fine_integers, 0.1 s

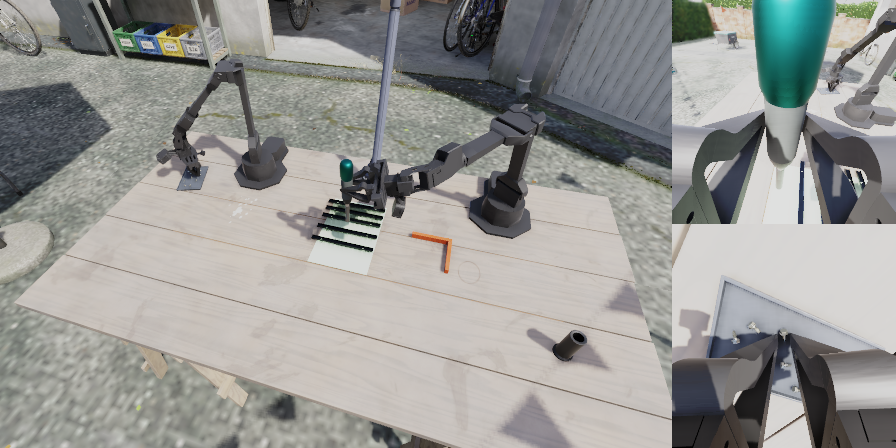R 148 -717 775, 0 0 -100, 71 71 0, 11. L 409 2 1086, 12 -96 -26, -99 -13 1, 29. Camera 1066 196 1683, -64 -22 -73, -29 96 -3
14801,-71706,77499,-11990,-29009,3,1077,40927,249,108619,15127,-13231,11473,2897

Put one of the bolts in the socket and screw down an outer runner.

14844,-71723,77501,-12068,-29031,17,0,40927,251,108623,15142,-13224,11447,1897
